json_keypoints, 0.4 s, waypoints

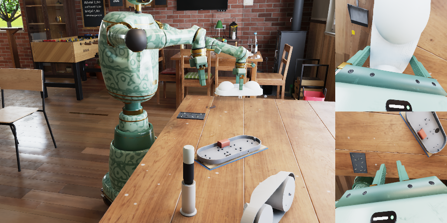R 488 -250 246, 15 0 -99, 37 -93 6, 30. L 598 354 93, 0 0 -100, 29 -96 0, 107. Base. Camera 765 -1509 542, -32 89 -32, 94 33 -2
{"right": {"points": [471.0, -249.8, 364.4, 479.1, -226.7, 244.2, 497.8, -273.5, 247.1]}, "left": {"points": [598.7, 353.8, 213.0, 616.6, 293.2, 92.9, 579.8, 414.7, 93.2]}, "base": [0.0, 0.0, 0.000]}

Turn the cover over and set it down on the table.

{"right": {"points": [471.0, -249.2, 364.1, 479.0, -226.3, 244.0, 497.7, -273.1, 246.9]}, "left": {"points": [598.8, 354.1, 213.6, 615.1, 298.1, 93.5, 581.3, 410.1, 93.7]}, "base": [2.8, 14.7, -0.150]}
